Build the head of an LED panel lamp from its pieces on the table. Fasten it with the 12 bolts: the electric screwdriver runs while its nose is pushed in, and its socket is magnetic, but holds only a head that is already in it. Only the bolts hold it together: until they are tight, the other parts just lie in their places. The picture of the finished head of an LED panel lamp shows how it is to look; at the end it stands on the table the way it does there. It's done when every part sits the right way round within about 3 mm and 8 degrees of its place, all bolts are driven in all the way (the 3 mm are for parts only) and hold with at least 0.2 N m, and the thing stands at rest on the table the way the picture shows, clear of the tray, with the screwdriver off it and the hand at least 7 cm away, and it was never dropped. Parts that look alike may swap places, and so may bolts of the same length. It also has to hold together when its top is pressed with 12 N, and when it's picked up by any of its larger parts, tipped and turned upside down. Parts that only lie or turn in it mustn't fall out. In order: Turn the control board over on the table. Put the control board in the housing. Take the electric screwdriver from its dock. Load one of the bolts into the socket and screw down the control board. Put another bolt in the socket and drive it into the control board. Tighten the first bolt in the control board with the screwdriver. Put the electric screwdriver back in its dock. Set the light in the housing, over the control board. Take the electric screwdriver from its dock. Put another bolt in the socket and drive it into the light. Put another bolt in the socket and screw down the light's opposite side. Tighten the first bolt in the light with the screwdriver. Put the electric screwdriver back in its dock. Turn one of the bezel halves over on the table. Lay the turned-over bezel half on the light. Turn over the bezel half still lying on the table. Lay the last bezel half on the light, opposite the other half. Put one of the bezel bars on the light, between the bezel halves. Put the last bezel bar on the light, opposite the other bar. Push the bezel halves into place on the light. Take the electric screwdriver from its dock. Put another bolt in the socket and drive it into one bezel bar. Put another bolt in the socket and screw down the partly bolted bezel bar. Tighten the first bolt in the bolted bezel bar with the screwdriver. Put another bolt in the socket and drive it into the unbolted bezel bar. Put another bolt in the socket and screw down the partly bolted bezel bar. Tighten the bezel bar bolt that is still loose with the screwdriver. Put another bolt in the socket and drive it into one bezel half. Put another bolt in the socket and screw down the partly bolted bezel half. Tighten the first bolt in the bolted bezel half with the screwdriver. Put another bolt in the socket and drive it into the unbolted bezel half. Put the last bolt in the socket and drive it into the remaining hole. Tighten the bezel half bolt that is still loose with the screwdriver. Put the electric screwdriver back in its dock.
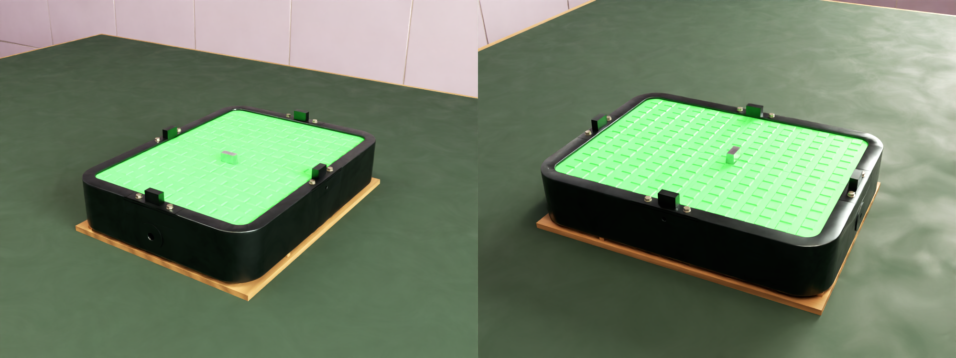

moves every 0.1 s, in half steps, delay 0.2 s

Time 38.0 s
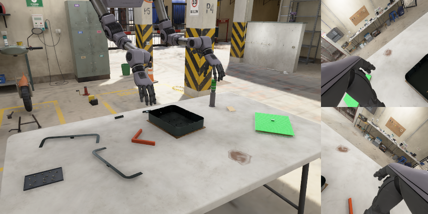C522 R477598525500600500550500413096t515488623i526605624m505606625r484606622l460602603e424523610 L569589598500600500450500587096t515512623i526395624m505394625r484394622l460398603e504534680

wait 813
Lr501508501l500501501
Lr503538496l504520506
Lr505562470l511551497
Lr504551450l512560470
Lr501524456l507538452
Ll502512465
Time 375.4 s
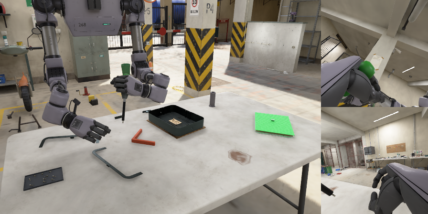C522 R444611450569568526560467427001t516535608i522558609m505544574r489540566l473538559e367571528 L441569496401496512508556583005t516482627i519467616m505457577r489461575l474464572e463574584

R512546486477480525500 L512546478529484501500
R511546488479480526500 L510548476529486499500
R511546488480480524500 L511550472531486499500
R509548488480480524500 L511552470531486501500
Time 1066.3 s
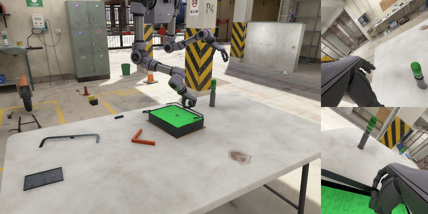C522 R538642600498600504594500533000t516537608i522555609m505545564r488542557l473539552e458564633 L601582700506600494423509563096t515513622i526394624m505394625r484394622l460398603e510562749

hold
hold
hold
hold
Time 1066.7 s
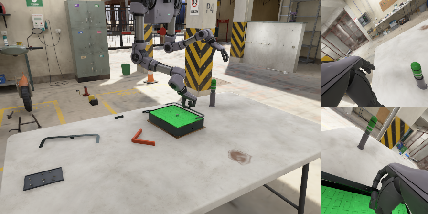C522 R538642600498600504594500533000t516537608i522555609m505545564r488542557l473539552e458564633 L601582700506600494423509563096t515513622i526394624m505394625r484394622l460398603e510562749

hold
hold
hold
hold
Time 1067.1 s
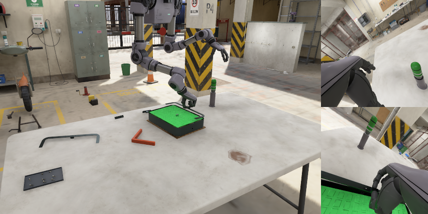C522 R538642600498600504594500533000t516537608i522555609m505545564r488542557l473539552e458564633 L601582700506600494423509563096t515513622i526394624m505394625r484394622l460398603e510562749

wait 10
R500502500
R500506500500498500500
R500510500
R500514500500496500500
R498514501
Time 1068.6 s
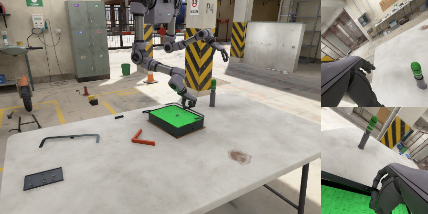C522 R538643600498600504594500534000t516537608i522555609m505545564r488542557l473539552e458564633 L601582700506600494423509563096t515513622i526394624m505394625r484394622l460398603e510562749

R500510500
R500506500
hold
hold
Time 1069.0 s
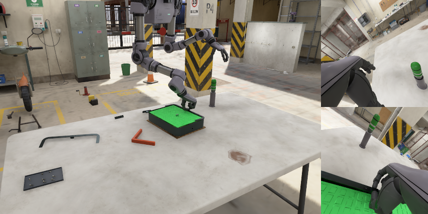C522 R537645600498600504594500535000t516537608i522555609m505545564r488542557l473539552e459564632 L601582700506600494423509563096t515513622i526394624m505394625r484394622l460398603e510562749

hold
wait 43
R500502500 L500502500
hold
R500502500 L500502500
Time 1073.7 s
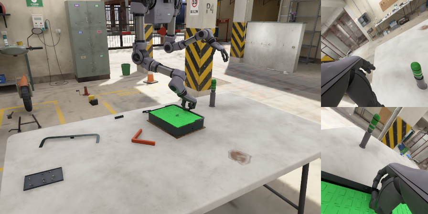C522 R537646600498600504594500535000t516537608i522555609m505545564r488542557l473539552e459564632 L601582700506600494423509563096t515513622i526394624m505394625r484394622l460398603e510562749

hold
hold
hold
hold
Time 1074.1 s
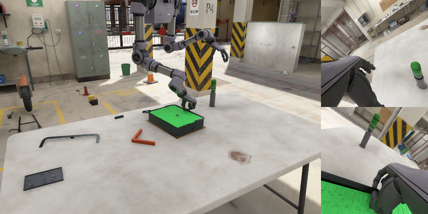C522 R537646600498600504594500535000t516537608i522555609m505545564r488542557l473539552e459564632 L601582700506600494423509563096t515513622i526394624m505394625r484394622l460398603e510562749

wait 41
Rt502503499
Rt501501499i500498499
Rt499500500i500501500
Rt499500500
Rt500499500i500501500
Ri500501500
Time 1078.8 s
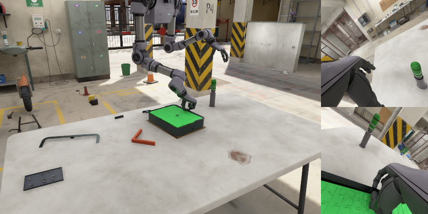C522 R537646600498600504594500535000t515536608i522557609m505545564r488542557l473539552e459564632 L601582700506600494423509563096t515513622i526394624m505394625r484394622l460398603e510562749

Rt500497500i500502500
Ri500502500
Rt500498500i500502500m500499502r500499502l500499502
Rm500499505r500499505l500499504
Ri500501501m500500506r500499505l500499505
Rt500497500i500504501m500500506r500499505l500499504
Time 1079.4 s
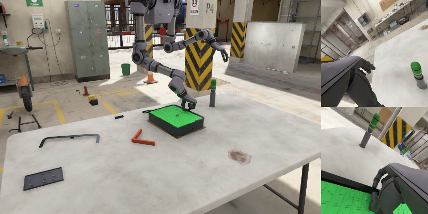C522 R537646600498600504594500535003t515533608i522559609m505544566r488541558l473538554e459564632 L601582700506600494423509563096t515513622i526394624m505394625r484394622l460398603e510562749

Rt500497500m500500504r500499504
Rm500500503l500500502
hold
R500498500m500500501r500500501
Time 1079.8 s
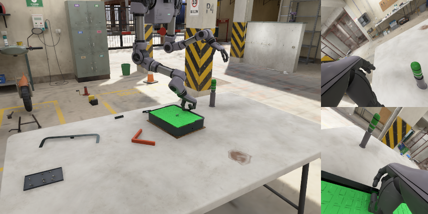C522 R537646600498600504594500535008t515531608i522563610m505544573r489540565l473537559e459564632 L601582700506600494423509563096t515513622i526394624m505394625r484394622l460398603e510562749

R500494500
R500484500
R498474500
R498468500
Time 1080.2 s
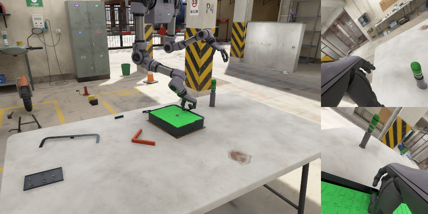C522 R537644600498600504594500535008t515530608i522563610m505544574r489540566l473538560e459564632 L601582700506600494423509563096t515513622i526394624m505394625r484394622l460398603e510562749

R498470500
R500478500
hold
hold
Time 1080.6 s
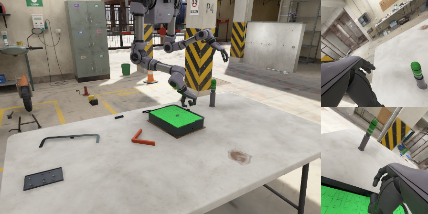C522 R537638600498600504594500535008t515530608i522563610m505544574r489540566l473538560e456563633 L601582700506600494423509563096t515513622i526394624m505394625r484394622l460398603e510562749

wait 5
R500498500
hold
R500500500
hold
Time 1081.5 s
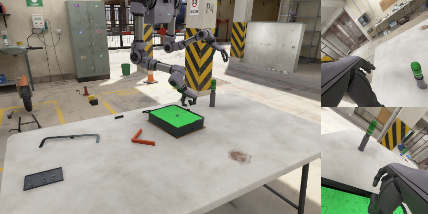C522 R537638600498600504594500535008t515530608i522563610m505544574r489540566l473538560e456563633 L601582700506600494423509563096t515513622i526394624m505394625r484394622l460398603e510562749

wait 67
Rt500499502i500502503m500500502
Rt500492509i501511511m500501513
Rt500479516i502527516m500512534
Rt500467513i503535510m500542546
Rt500470505i503528502m500554534
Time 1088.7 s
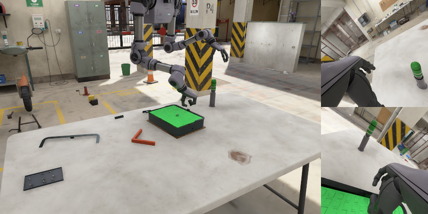C522 R537638600498600504594500535018t515525615i523572619m505543584r489540566l473538560e456563633 L601582700506600494423509563096t515513622i526394624m505394625r484394622l460398603e510562749

Rt500481499m500547514
Rt500490498m500525501
hold
hold
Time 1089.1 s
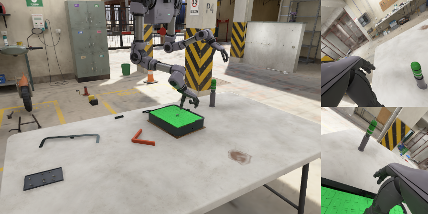C522 R537638600498600504594500535096t515491624i526604625m505601626r489540566l473538560e456563633 L601582700506600494423509563096t515513622i526394624m505394625r484394622l460398603e510562749

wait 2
Rt500501500i500499500m500499500
R498500500500502500500
R496498499500506500500t500507502i500496501m500495500r500500499l500500499
R491496496500514502500t500509502i500497500m500493500r500500497l500500497
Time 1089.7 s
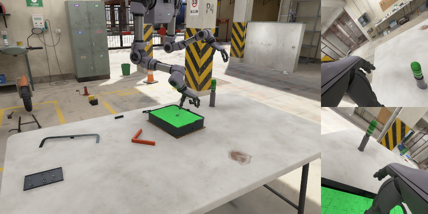C522 R537638600498600504594500535096t515488623i525601626m505606625r489540566l473538560e456563633 L601582700506600494423509563096t515513622i526394624m505394625r484394622l460398603e510562749

R485494494500520502500t500508502
R477492492498528500500t500505502i500501499r500500497l500500498
R472490489498534500500m500498501r500500497l500500498
R469490490498536500500t500503500i500503498r500500497l500500498
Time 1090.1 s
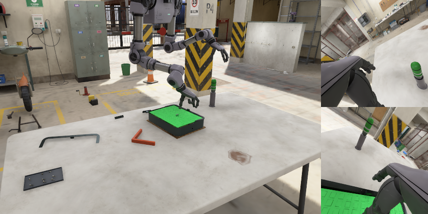C522 R535637599498600504597501524084t515497625i525593628m505599625r489540563l473538557e451563636 L601582700506600494423509563096t515513622i526394624m505394625r484394622l460398603e510562749

R471490491498536500500t500502500i500504498m500499500r500500497l500500498
R471490491498536500500t500501500i500503498r500501498l500501498
R468490488498538500500t500499500i501504498
R468490488498538500500t499500500i501504498r500501499l500501499
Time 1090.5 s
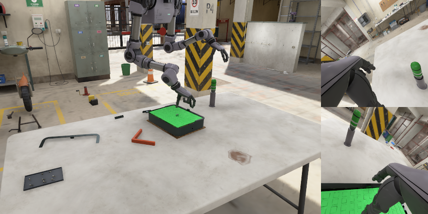C522 R529635597499600504600501497079t515500626i525592628m505597626r489540559l473538554e443561642 L601582700506600494423509563096t515513622i526394624m505394625r484394622l460398603e510562749

R470492489498538500500t500499500i501504498r500501499l500501499 L498500500
R472492487498538500500t500501500i501504498
R470492487498536500500t501500500i501504498
R469492484498536500500t500501500i501504498 L500498500
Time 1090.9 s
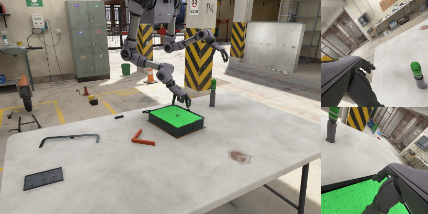C522 R522633594500600503595501469080t515499626i524591628m505597625r488542558l472539553e438559647 L601582700506600494423509563096t515513622i526394624m505394625r484394622l460398603e510562749

R471492485498538501500t500499500i501505498
R471492483500538502500t499500500i501504498
R471492483500536500500t500499500i501505498
R470490480500536502500t500501500i501504498
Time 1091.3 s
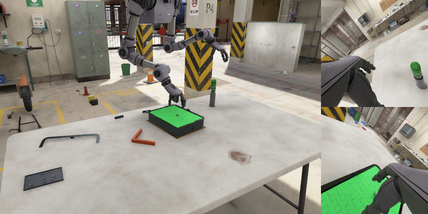C522 R515631591501600502583501444080t515499626i524591628m505597625r488542558l472539553e434557651 L601582700506600494423509563096t515513622i526394624m505394625r484394622l460398603e510562749

R470490480501538502500t501500500i501504498 L500500500
R472492479501538502500t500501500i501504498
R471494474501538502500t500499500i501504498
R472494473501536504500t500501500i501504498
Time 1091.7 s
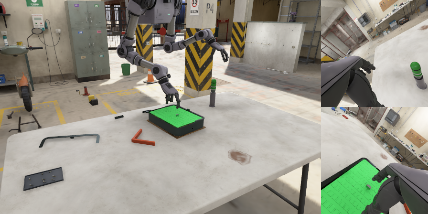C522 R509629587501600503565502424079t515500626i524591628m505597625r488542558l472539553e431556652 L601582700506600494423509563096t515513622i526394624m505394625r484394622l460398603e510562749

R476492473501534504500t500501500i501504498
R479494478501530502500i501504498
R483496484501522502500i501504498
R488498489501514502500i501504498
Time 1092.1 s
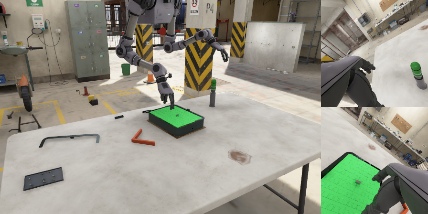C522 R503627582499600505543504410078t515501626i524591628m505597625r488542558l472539553e430556649 L601582700506600494423509563096t515513622i526394624m505394625r484394622l460398603e510562749

Ri501504498r500501499
Ri501504498 L502498500
Ri501504498
Ri501504498 L500500500
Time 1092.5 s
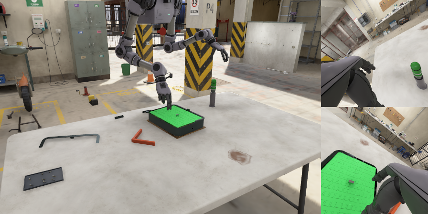C522 R501627580499600506535506406078t515501626i524591628m505597625r488542557l472539553e430556648 L601582700506600494423509563096t515513622i526394624m505394625r484394622l460398603e510562749

Ri501504498
Ri501504498
Ri501504498 B499498500
Ri501504498 B495494498
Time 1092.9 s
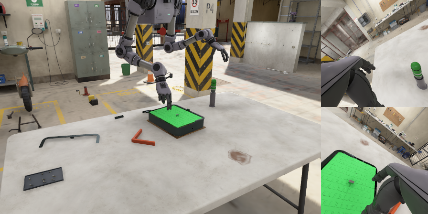C522 R501627580499600506535506406078t515501626i524591628m505597625r488543557l472539553e430556648 L601582700506600494423509563096t515513622i526394624m505394625r484394622l460398603e510562749

Ri501505498 B490487496
Ri501505498 B485480494
Ri501505498 B480473493
Ri501504498 B475466491
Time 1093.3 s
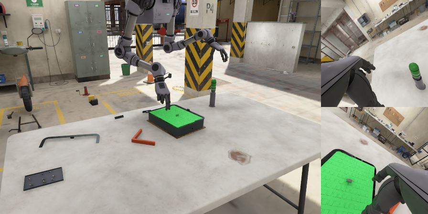C522 R496627578499600506534506406078t515501626i524591628m505597625r488543557l472539553e424556646 L597582697506600494423509563096t515513622i526394624m505394625r484394622l460398603e505562747

Ri501504498 B471461489
Ri501504498 B467456487
Ri501504498 B464453487
Ri501504498 B461450486
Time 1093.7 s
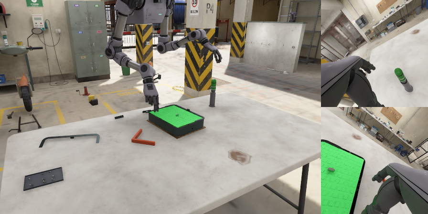C522 R476627570499600506532506405078t515501626i524591628m505597625r488543557l472539553e404556640 L580582686506600494425509565096t515513622i526394624m505394625r484394622l460398603e488562737

Ri501504498 B458446485
Ri501504498 B458445484
Ri501504498 B457443484
Ri501504498 B456443484
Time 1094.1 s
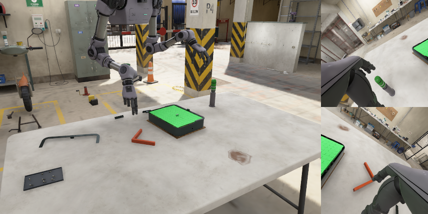C522 R445627559499600506527506404078t515501626i524591628m505597625r488543557l472539553e376556632 L554582671506600494428508569096t515513622i526394624m505394625r484394622l460398603e464562726

Ri501504498 B456443484
Ri501505498 B458445484
Ri501505498 B460447485
Ri501505498 B463451486
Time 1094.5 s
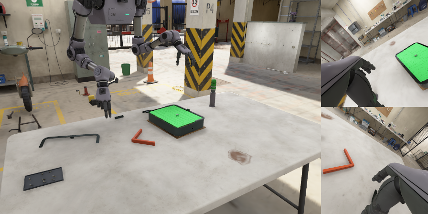C522 R411627549500600506523506403078t515501626i524590628m505597625r488543557l472539553e346556625 L525582656506600494431508572096t515513622i526394624m505394625r484394622l460398603e438562715

Ri501504498 B467456488
Ri501504498 B470460489
Ri501504498 B474466490
Ri501504498 B478471492
